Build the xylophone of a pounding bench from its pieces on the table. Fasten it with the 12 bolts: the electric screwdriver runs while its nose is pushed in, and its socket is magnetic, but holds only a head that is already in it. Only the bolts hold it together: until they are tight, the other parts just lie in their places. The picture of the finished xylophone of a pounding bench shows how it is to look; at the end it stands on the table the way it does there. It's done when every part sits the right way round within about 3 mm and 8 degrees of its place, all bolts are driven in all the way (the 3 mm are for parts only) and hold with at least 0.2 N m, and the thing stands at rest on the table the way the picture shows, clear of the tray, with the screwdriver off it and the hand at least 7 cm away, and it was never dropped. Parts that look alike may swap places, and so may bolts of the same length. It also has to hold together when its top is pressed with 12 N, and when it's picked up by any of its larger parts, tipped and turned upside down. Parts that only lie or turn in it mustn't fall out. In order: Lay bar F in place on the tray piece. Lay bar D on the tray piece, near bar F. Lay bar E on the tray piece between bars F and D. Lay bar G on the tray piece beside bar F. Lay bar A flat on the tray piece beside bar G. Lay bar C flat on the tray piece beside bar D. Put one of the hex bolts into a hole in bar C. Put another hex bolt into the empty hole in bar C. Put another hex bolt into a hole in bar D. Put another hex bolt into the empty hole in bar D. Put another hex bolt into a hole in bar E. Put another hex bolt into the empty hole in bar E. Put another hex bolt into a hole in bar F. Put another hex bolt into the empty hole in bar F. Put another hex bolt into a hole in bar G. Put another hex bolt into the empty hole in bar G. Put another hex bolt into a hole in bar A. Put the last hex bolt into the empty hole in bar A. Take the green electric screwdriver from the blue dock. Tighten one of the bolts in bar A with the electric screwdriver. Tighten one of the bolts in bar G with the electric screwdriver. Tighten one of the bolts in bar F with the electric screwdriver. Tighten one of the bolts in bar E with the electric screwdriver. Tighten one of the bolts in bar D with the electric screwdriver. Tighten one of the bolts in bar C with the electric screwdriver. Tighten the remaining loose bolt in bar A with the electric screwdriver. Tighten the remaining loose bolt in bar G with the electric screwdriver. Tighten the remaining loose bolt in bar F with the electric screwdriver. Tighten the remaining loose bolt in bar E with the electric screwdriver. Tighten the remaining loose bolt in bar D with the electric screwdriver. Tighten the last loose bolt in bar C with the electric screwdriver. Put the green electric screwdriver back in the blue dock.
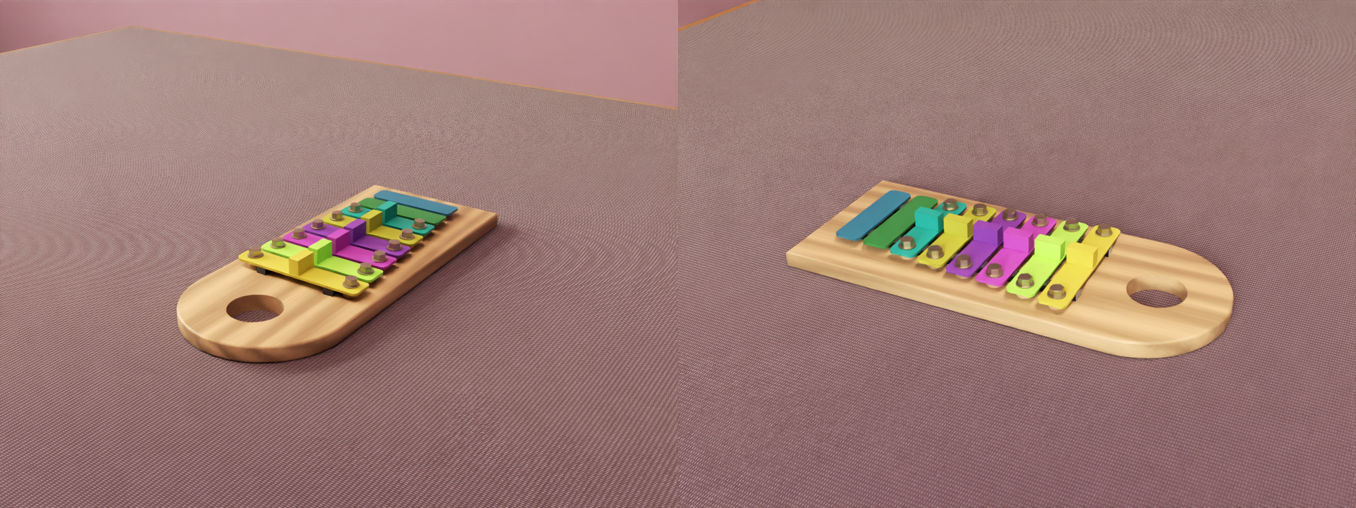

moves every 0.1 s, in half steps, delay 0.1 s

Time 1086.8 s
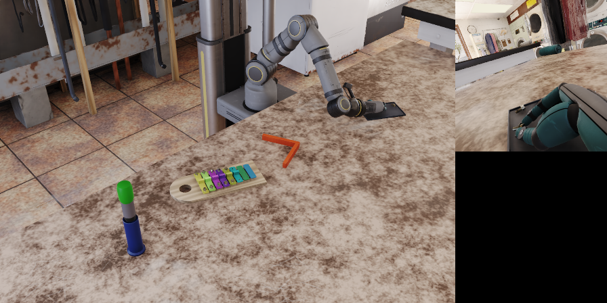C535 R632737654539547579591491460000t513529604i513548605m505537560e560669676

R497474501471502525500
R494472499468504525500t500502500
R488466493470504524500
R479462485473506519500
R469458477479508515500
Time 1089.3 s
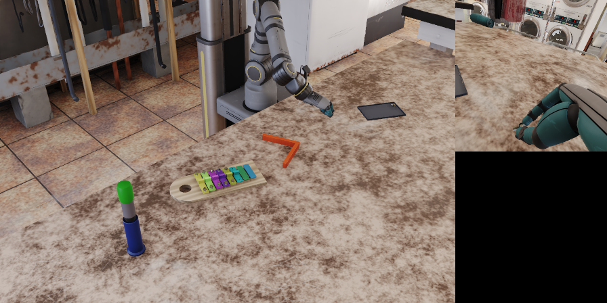C535 R575723614539586533566499425000t513529605i513548605m505537560e529655689

R427500447496516507500
R425500446496518507500
R425500446494518506500e522508476
R424500448493518508500
R426500449495516509500
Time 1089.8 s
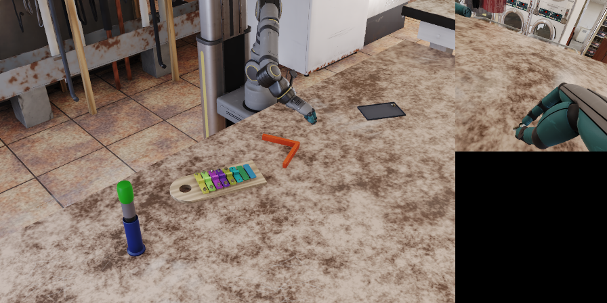C535 R560724604539589525556499417000t513529605i513548605m505537560e532656684

R426502449496516507500
R426502449496518507500
R426500449496518507500
R425500450496518507500
R426500449496518507500
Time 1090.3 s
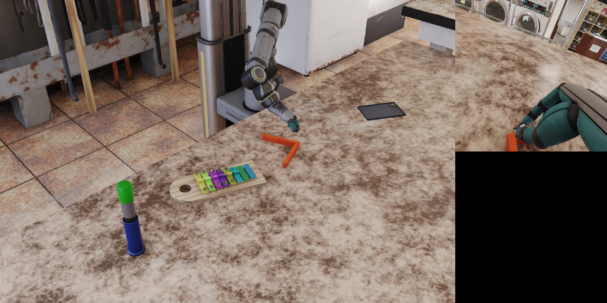C535 R546724594537591519547499412000t513529605i513548605m505537560e535658678

R424500448496518507500
R425500446496518507500
R426500449495516509500
R427500447497516510500
R426500449498518508500
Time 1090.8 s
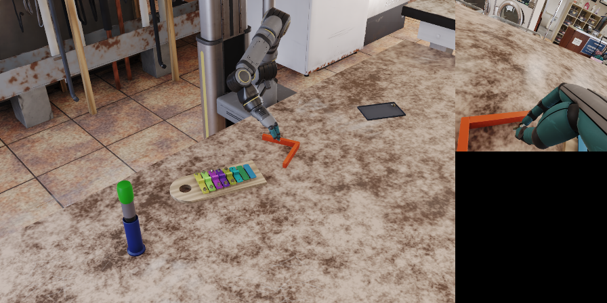C535 R529724582534593511535498406000t513529605i513548605m505537560e536664667

R424498448498518508500
R424498448496518507500e490532450
R424500448498518508500
R426502449498518508500
R428504450498516508500
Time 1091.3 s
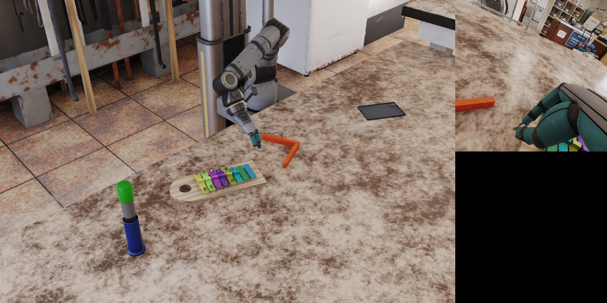C535 R513723571530595506523499403000t513529605i513548605m505537560e533670657

R429510451498516508500
R433514453498516508500
R443518459496514507500
R453520465497512505500
R466518475498508503500
